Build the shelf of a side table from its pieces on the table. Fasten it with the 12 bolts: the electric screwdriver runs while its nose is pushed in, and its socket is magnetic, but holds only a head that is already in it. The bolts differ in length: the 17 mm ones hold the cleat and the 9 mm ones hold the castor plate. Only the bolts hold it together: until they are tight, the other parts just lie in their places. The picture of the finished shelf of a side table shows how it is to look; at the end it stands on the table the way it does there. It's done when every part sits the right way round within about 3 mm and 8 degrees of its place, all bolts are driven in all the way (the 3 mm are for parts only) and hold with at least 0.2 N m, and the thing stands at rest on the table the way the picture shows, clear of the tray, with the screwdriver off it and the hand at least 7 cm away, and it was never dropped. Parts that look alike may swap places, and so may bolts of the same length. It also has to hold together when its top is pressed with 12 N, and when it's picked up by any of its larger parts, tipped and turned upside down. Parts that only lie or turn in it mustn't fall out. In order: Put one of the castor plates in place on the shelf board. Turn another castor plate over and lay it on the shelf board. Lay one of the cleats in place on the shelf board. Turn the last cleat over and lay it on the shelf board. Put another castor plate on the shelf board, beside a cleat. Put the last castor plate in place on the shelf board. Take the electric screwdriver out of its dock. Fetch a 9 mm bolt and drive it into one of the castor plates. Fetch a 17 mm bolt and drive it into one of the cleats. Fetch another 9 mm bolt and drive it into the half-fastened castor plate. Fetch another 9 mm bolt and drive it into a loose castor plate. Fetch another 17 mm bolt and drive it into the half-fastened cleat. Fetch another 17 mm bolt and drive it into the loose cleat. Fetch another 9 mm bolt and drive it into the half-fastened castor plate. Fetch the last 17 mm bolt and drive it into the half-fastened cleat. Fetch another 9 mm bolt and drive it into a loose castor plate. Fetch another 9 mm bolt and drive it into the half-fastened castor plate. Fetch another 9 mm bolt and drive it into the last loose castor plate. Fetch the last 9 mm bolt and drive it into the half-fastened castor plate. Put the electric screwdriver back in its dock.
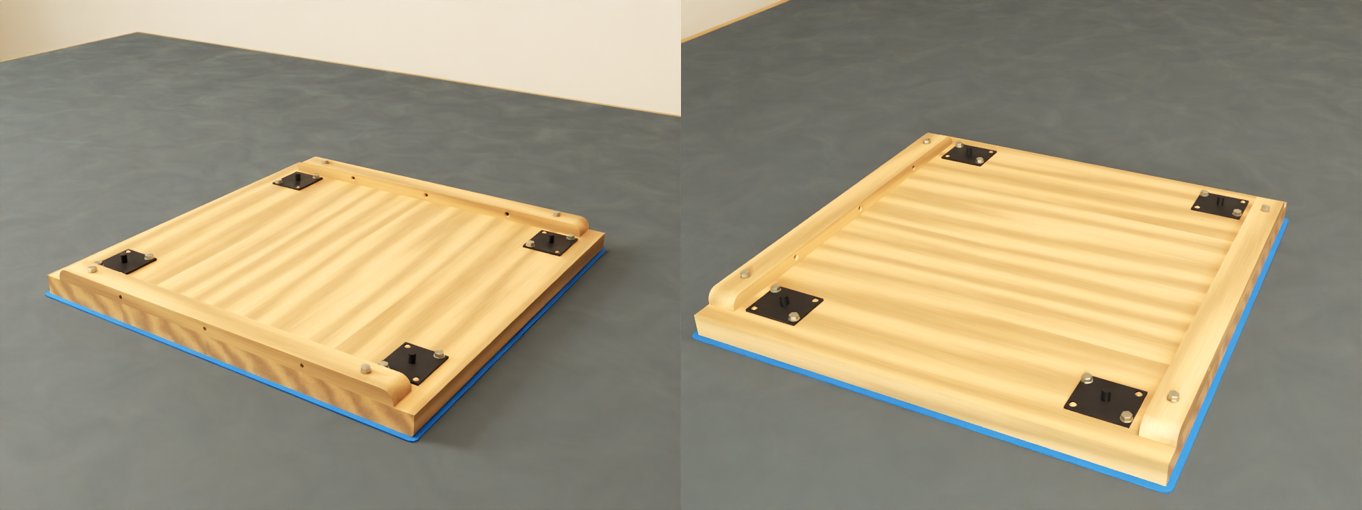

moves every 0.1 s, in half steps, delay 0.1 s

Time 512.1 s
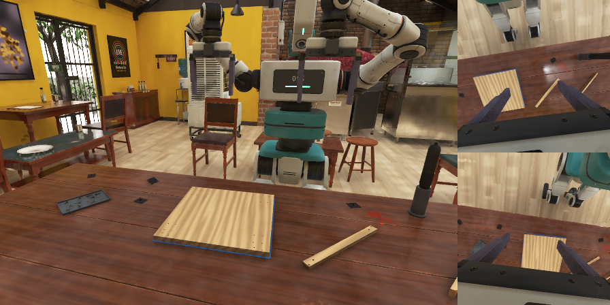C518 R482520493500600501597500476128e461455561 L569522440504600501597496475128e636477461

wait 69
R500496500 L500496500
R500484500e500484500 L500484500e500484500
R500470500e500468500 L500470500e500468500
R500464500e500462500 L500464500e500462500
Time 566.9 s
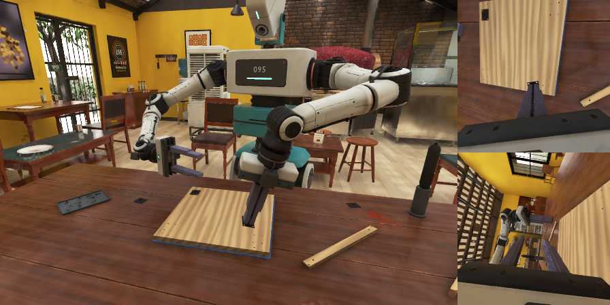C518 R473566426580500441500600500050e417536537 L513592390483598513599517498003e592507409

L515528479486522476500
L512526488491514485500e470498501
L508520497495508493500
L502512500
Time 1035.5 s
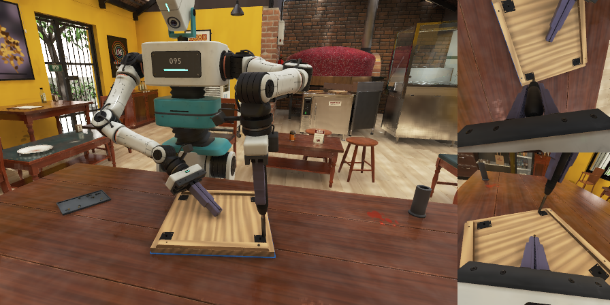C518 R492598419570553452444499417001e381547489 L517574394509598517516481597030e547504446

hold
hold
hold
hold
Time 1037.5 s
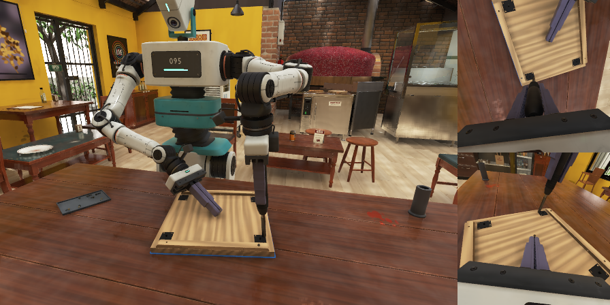C518 R492598418570553452444499417001e381547489 L517574394509598517516481597030e547504446

hold
hold
hold
hold
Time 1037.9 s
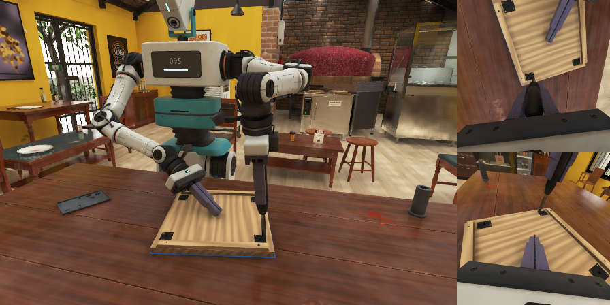C518 R492598418570553452444499417001e381547489 L517574394509598517516482597030e547504446

hold
hold
hold
hold
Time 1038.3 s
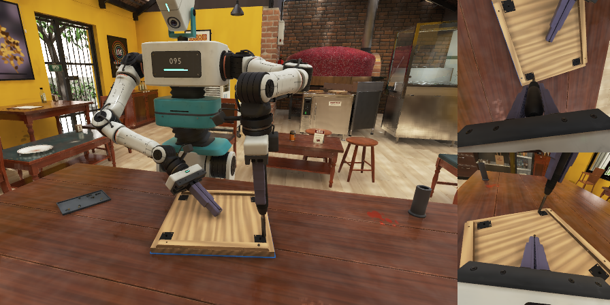C518 R492598418570553452444499417001e381547489 L517574394509598517516481597030e547504446

L501506496506504499500
L501506496506508499500
L499506496506514499500
L499504496508522499500
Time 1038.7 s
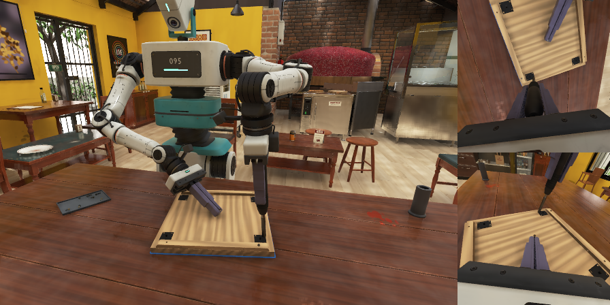C518 R492598418570553452444499417001e381547489 L517574394509598517520481596030e547504446

L497504496508528499500
L498504498508528497500
L497504496508526497500
L497504496508526499500
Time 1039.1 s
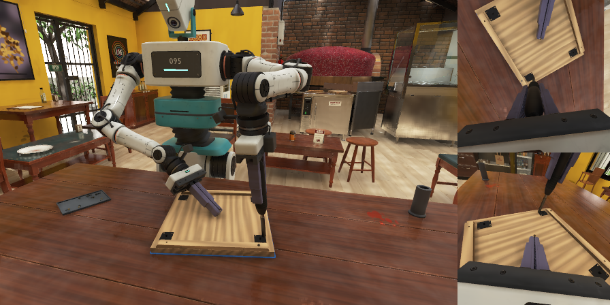C518 R492598418570553452444499417001e381547489 L517574394513598517539480590030e547503446

L497502496508528499500
L497502494510528498500
L497502494508524499500
L499500494508518499500
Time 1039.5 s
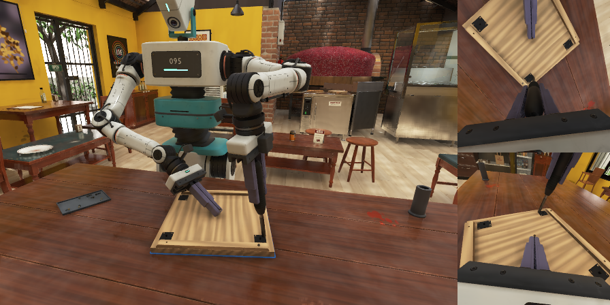C518 R492598418570553452444499417001e381547489 L516574394516597516556478580030e546503446

L501500492508512499500
hold
hold
hold
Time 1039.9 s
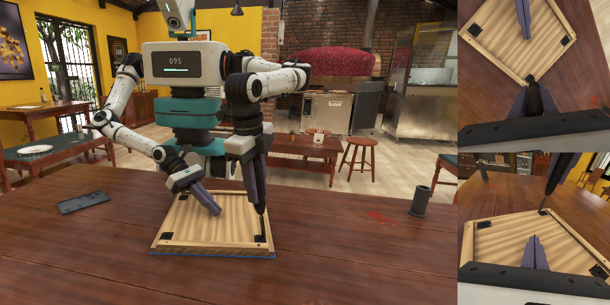C518 R492598418570553452444499417001e381547489 L516574394517597516562477575030e546503446

hold
hold
hold
hold
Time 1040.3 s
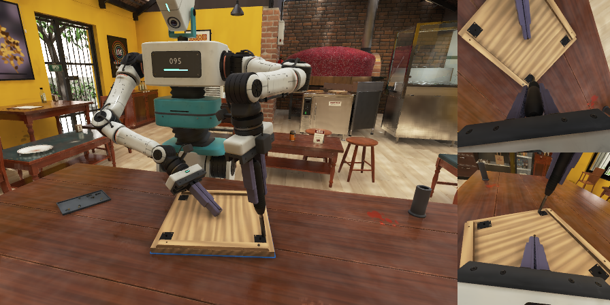C518 R492598418570553452444499417001e381547489 L516574394517597516562477575030e546503446

hold
hold
hold
L499500492
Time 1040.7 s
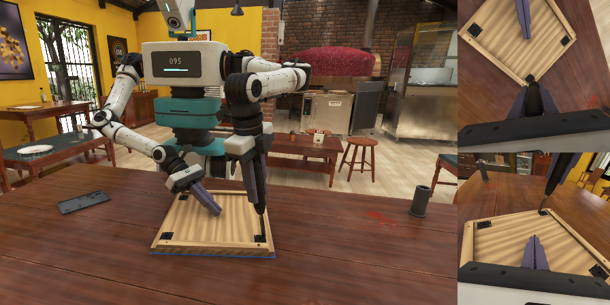C518 R492598418570553452444499417001e381547489 L516574394517597516562477575030e546503446

L499500492505500495500
L497500492
L497500492505500493500
L496500491507500493500
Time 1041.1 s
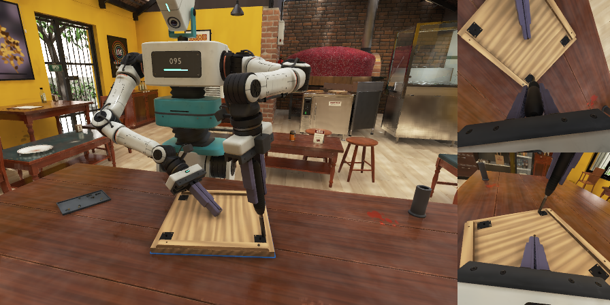C518 R492598418570553452444499417001e381547489 L516574394518597516562476575030e545503445

L498500490
L496502491507500493500
L494502489
L494500489507500493500
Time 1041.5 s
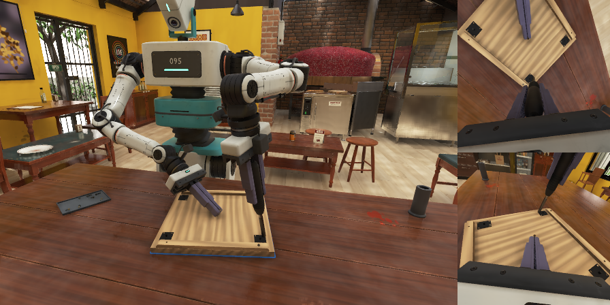C518 R492598418570553452444499417001e381547489 L516574394520597516561475575030e544503445

L496500489507500493500
hold
hold
hold
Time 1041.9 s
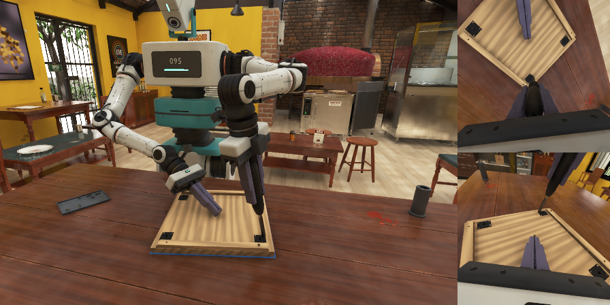C518 R492598418570553452444499417001e381547489 L515574394521596517561474575030e543503444

hold
hold
hold
hold
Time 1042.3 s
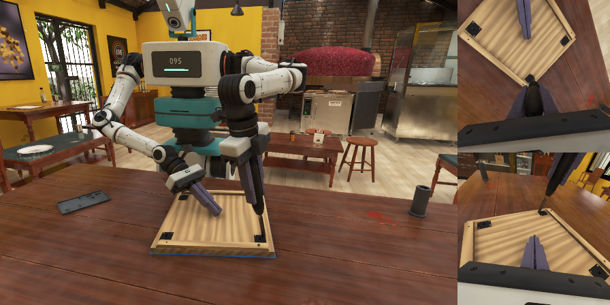C518 R492598418570553452444499417001e381547489 L515574394521596517561474575029e543503444

hold
hold
L494500491506502491500
L492502491
L492500491506500491500
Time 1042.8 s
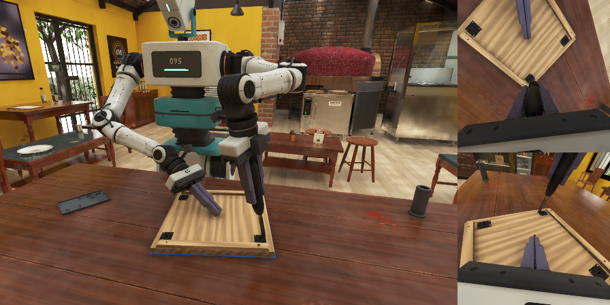C518 R492598418569553452444499417001e381547489 L515574393521596517561473574029e542503444

L492500489508500490500
L492500489508502490500
L492500491508502490500
L490500492508500490500
